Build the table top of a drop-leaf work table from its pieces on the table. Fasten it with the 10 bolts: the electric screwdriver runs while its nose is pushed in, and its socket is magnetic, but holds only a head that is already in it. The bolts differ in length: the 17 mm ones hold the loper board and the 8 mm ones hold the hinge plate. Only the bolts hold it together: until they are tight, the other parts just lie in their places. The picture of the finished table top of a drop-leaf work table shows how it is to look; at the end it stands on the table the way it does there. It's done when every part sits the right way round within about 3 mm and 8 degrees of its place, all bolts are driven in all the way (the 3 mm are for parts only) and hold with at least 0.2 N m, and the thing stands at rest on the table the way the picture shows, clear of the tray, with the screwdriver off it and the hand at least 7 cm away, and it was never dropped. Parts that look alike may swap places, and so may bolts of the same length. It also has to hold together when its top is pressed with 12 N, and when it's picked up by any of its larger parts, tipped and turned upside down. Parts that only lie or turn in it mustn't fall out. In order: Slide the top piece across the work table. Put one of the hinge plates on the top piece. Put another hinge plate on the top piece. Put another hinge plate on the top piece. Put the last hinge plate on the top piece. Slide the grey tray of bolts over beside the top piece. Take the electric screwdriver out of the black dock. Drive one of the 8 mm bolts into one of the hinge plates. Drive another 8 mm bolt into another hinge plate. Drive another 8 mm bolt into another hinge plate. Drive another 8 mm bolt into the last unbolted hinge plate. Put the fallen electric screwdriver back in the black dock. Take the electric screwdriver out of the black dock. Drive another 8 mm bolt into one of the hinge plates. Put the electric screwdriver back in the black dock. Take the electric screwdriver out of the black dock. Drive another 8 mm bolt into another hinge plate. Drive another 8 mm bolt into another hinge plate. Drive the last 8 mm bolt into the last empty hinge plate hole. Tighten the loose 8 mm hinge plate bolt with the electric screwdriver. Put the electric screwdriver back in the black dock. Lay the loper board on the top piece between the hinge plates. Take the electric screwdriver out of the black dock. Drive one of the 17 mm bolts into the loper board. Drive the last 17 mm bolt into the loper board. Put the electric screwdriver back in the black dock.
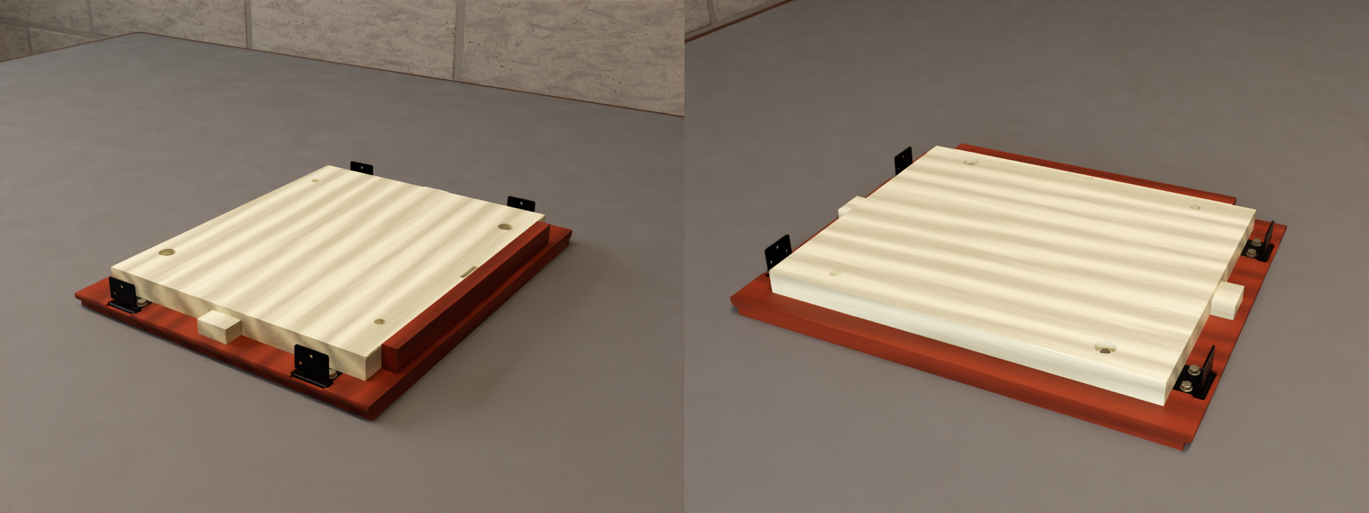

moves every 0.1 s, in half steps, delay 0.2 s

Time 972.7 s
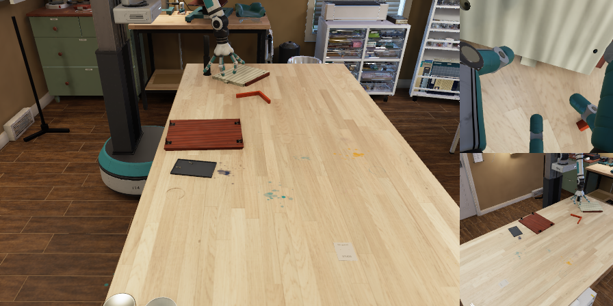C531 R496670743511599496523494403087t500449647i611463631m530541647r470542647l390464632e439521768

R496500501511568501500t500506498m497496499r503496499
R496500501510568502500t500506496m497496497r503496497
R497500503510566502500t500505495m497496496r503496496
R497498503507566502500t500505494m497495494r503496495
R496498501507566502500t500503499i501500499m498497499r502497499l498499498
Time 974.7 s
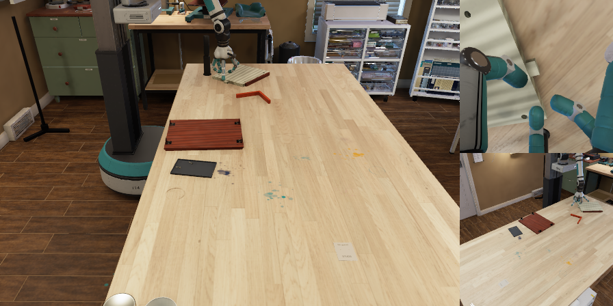C531 R494674745504600505407502536035t500472633i612464630m514520632r486520632l388463630e441526766

Rt500501500i502499498m500500501r499501500l497499497
Ri503499497r499502501l496499496
Rt500499502l497499497
Rl497499497
hold
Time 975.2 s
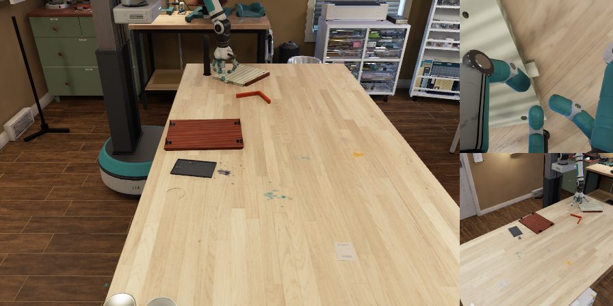C531 R494674745504600506407502536030t500476631i610464632m513518632r486518632l390464631e441526766

Rm500501500
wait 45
R499504498
R500518497
R500536494
R501548492
R499550493
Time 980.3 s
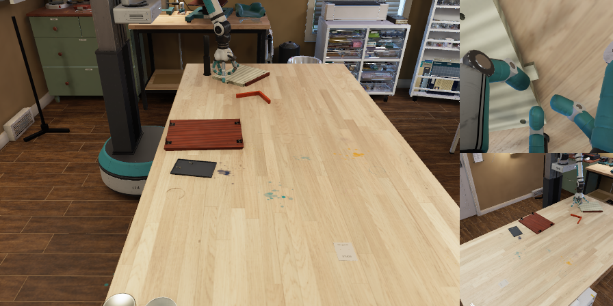C531 R494677745504600506407502535033t500475633i611464631m514520633r486520632l388464630e442528765

R500538494
R499524498
R497516500
R498512501
Rl499500499
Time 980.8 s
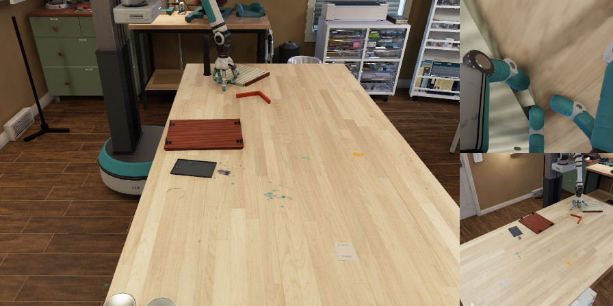C531 R495688743504600506407501536033t500475633i611464631m514520633r486520632l388463630e445537763

Rl501500501
hold
R498502501t500502500m499497499r501498500l501500500
Rt500501500m499499499r500499500
Rt500506497i499500501m496495497r503495497l502501502
Rt500511493i496501503m494492494r506491494l505501504
Rt500512492i493502506m493490493r507490493l507502507
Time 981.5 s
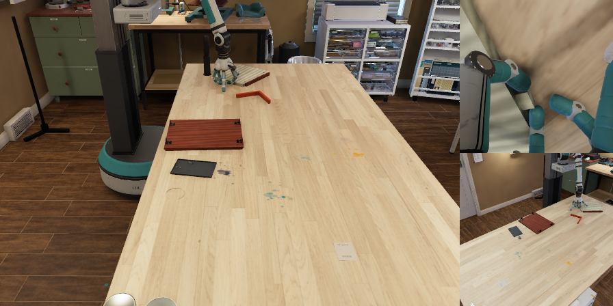C531 R495689743505600506407502536031t500477632i612464630m514519633r487519632l387463629e446538762

R498498501t500508495m496494495r505492494l509503508
Ri494501505m498497499r505491494
Rt500506497i494501505m500500502r505492495l508502506
Rt500504498m501501503r504492496l508502507
Rt500508495m499499500r506489493l509503508
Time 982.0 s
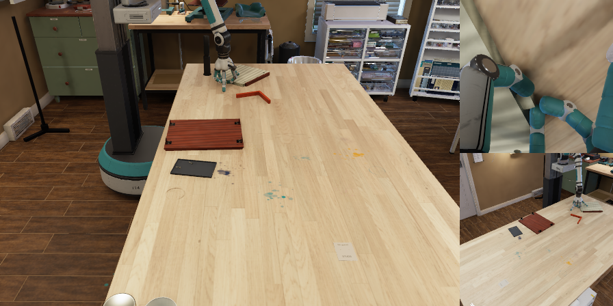C531 R495688743505600506407502536018t500483630i611465631m507509626r488518632l389464631e446538762

R496502501t500509493i494502505m498497498r507488491l510503508
R496504501498498501500t500511492i494502505m497495497r508486490
Rl508502506
Rt500511492
Rt500512492i494501505m499499500l507502505
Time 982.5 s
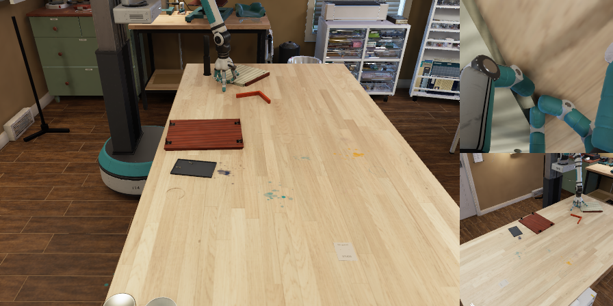C531 R495688743505600506407503535016t500483631i610465632m505507626r489518633l391465632e446537762

R496504501l506502505
Ri493501505
Rt500511491i492502506r509485489
hold
Ri494501505
hold
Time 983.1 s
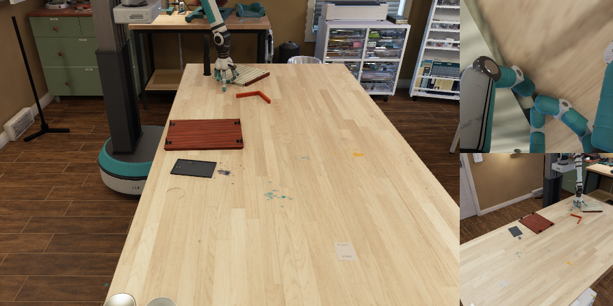C531 R495688743505600505406503535013t500484632i608465634m504505625r488518633l391465633e446537763

Rl507502505
Ri493502506
R496504501501500502500i492502506l506502505
R494500502504500499500i492502506
R496494501507500496500t500512491m499499500r509484489
R496488501512500495500l506502505
R497480503512498495500t500513490r509483488l507502505
R498472504506498498500m499499500
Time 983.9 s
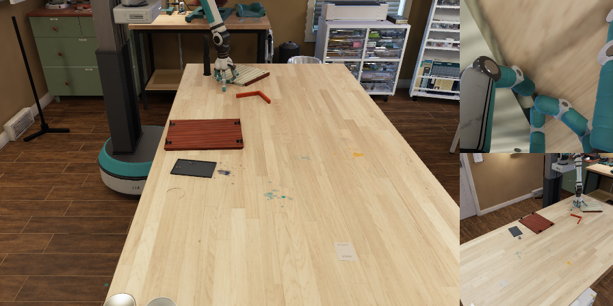C531 R495687743507599507407504536013t500484632i607465635m504505625r489518634l393466635e445537762

R501462504498500501500r510482487
R504456505495500504500r510482486l503501502
R505454506494500505500l504501502
R505454509495500504500
R505452509497500503500r509481486l503501502
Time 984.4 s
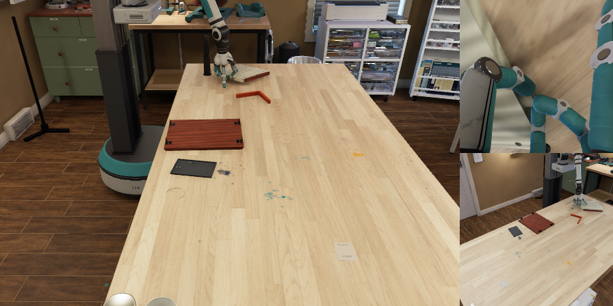C531 R495681744508599509407504535012t500485633i598468641m502504625r489519635l401468640e443531763

R505458509497500503500l504501502
R505466506
R501480504l502500501
Rl502501501
Rr508481485
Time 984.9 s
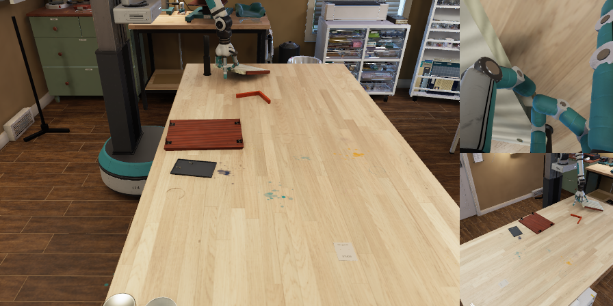C531 R496669746504600506407502536011t500485633i598468641m502503625r490519635l407470644e440523767

hold
Rl501500500
Rt500512490l501500500
Rl501500500
Rl501500500
Rr508480485
hold
R488498489
R475498474
R462496459
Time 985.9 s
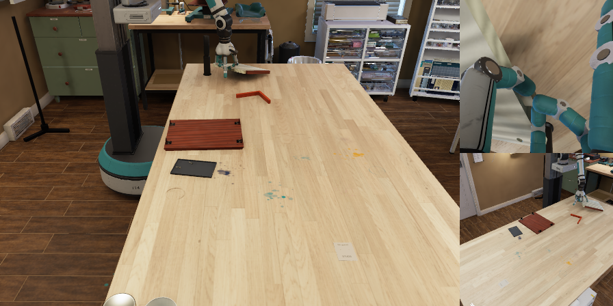C531 R496669746504600506407502536011t500484633i598468641m502503625r490519635l411471645e440523767

R454496450
R453496446500502500500t500514490m499499500
R454496444
R454496444r509480484
R453498446r509479484
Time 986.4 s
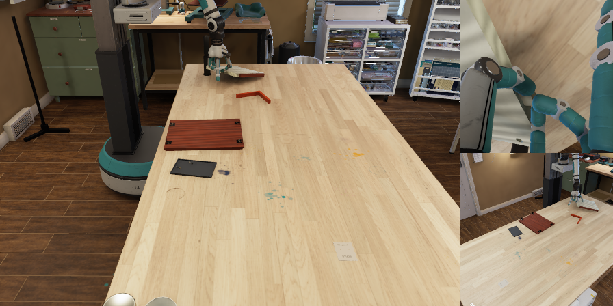C531 R486669734504600506407502536011t500485633i598468641m502503625r489519635l411471645e436522761

R454498444t500513489
R456496443498498501500
R457494442
R459494443500498500500
R460496442
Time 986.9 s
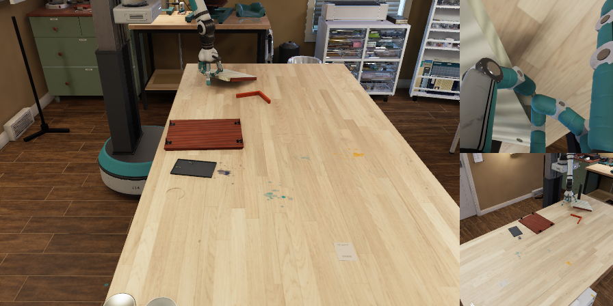C531 R475669720504600506407502536010t500485634i598468641m501502625r490519636l411471645e429521752

R460496442499498498500r508479483
R462496441499496498500
R463494439500496500500
R465496438498496501500
R466496440498496501500
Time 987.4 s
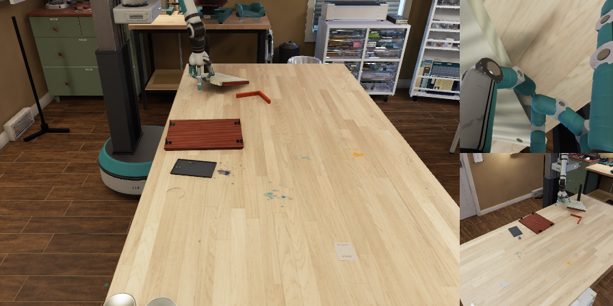C531 R464669702505600506406503533010t500485634i598468641m501502625r490519636l411471645e422523743

R466496440500496500500
R469496437499494498500
R470498436500494500500
R473496436500494500500
R475496437500494500500
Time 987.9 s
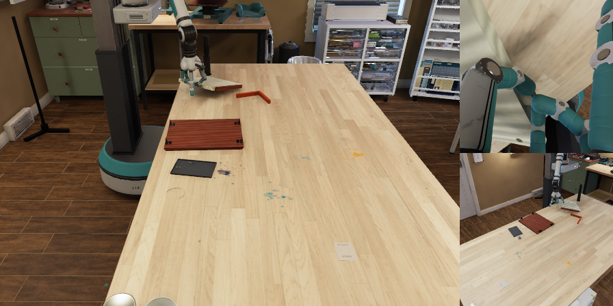C531 R455669685504600506404502529010t500485634i598468641m501502625r489519636l411471645e416527735

R476494436497492500500
R479496433497492500500r508478483
R486496432500490500500
R496496432500488500500
R503494431499486498500
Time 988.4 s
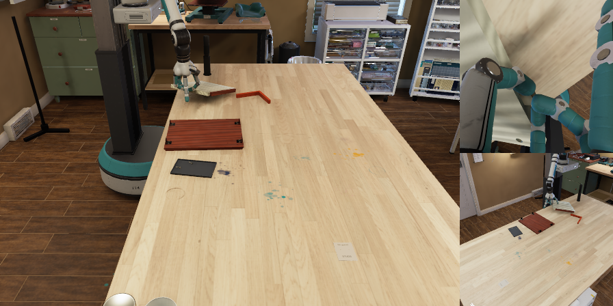C531 R449669666503600506402502522010t500485634i598468641m501502625r489519636l411471645e412535728

R509494431499484498500
R513494433500482500500
R516496439498484501500
R517496443497486500500
R513494457499490498500
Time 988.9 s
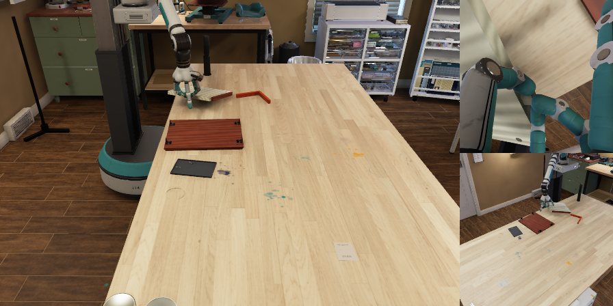C531 R452669647502600507400502507010t500485634i598468641m501502625r489518636l411471645e411552722

R507494475499494498500
R502494487499496498500
Rr508478482
hold
hold
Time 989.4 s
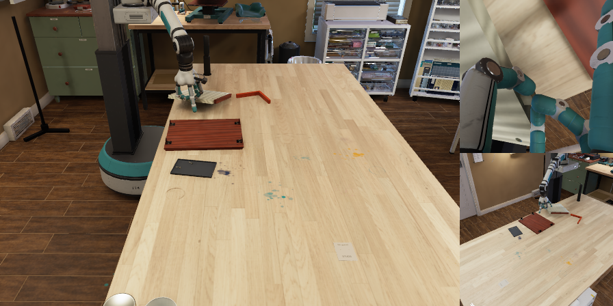C531 R454669639502600507400502499010t500485634i598468641m501502625r489518636l411471645e411570720

hold
hold
R498494504
B500499500
R499496508 B499497500
R501496510 B499496500
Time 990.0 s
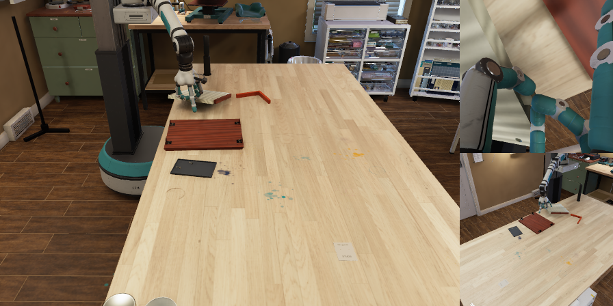C531 R454669639502600507400502500010t500485634i598468641m501502625r489518636l411471645e411570720

R499496511 B499496500
R501496513 B499495500
R502494517 B499493500
R502496517 B499492500
R503496519 B498492500
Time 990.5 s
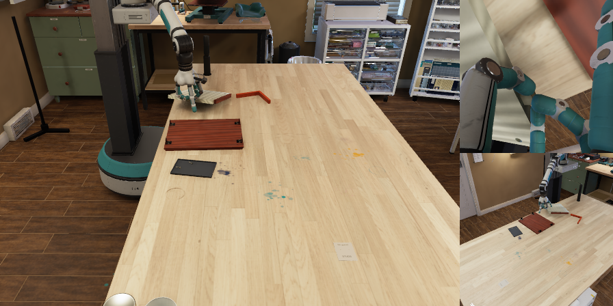C531 R454669639502600507400502500010t500485634i598468641m501502625r489518636l411471645e411566719

R504494520 B498491500
R504494523 B498490500
R503496524 B498489500
R504496526 B497489500
R502496527 B497488500
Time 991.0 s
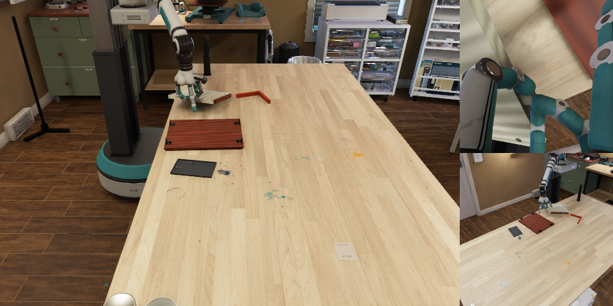C531 R454669639502600507400502500010t500485634i598468641m501502625r489518636l411471645e411559715

R504496529t500513490 B497487500
R505496530 B498486500
R506494532 B497486500
R506494532 B497485500
R505496533 B497485500
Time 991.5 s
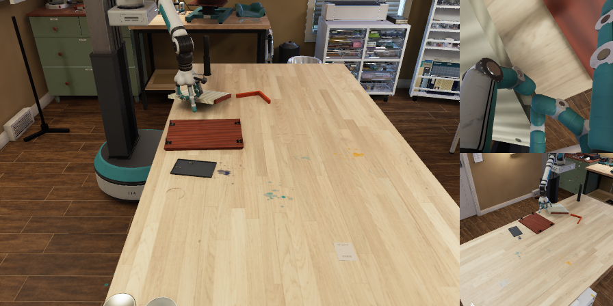C531 R454669639502600507400502500010t500485634i598468641m501502625r489518636l411471645e411552710

R505496533 B497484500
R505496533 B496484500
R506496534 B496484500
R506494534 B497484500
R506494534 B497483500
